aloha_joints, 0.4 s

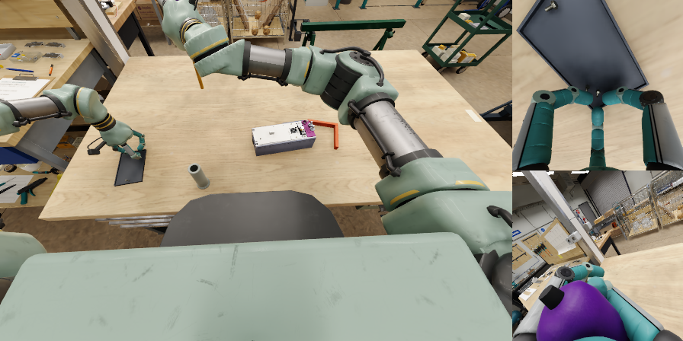R joints 86 3 -81 92 21 -68 -110, 656 187 394, 86 51 -1, 23 -40 -89, 11, tips 0 2 136, -14 -8 57, 18 -12 85. L joints 95 56 -125 76 -93 73 86, 507 447 12, -4 -8 -100, -5 100 -8, 16, tips 0 16 133, 14 -8 132, -14 -8 133. Torso joints 314. Base. Camera 93 0 571, 49 -3 -87, -5 -100 0
[1.653, 0.973, -2.173, 1.320, -1.630, 1.275, 1.496, 0.12, 0.000, 0.016, 0.133, 0.014, -0.008, 0.132, -0.014, -0.008, 0.133, 1.498, 0.058, -1.407, 1.601, 0.362, -1.186, -1.915, 0.08, 0.000, 0.002, 0.136, -0.014, -0.008, 0.057, 0.018, -0.012, 0.085, 0.314, 0.000, 0.000, 0.000]

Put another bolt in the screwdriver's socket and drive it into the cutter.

[1.622, 0.966, -2.166, 1.303, -1.624, 1.249, 1.496, 0.12, 0.000, 0.016, 0.133, 0.014, -0.008, 0.132, -0.014, -0.008, 0.132, 1.502, 0.056, -1.408, 1.598, 0.374, -1.186, -1.920, 0.00, 0.000, 0.004, 0.135, 0.011, 0.012, 0.020, -0.023, 0.002, 0.021, 0.314, 0.000, 0.000, 0.000]
